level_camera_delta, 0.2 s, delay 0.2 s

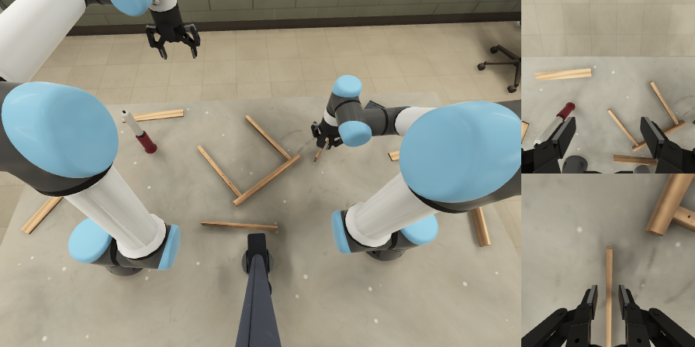R 244 786 527, 0 100 0, -86 0 51, 31. L -257 524 687, 0 100 0, 100 0 5, 85. Camera 844, 0 89 45, 100 0 0

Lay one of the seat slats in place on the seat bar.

R500518501500500500500 L500500500
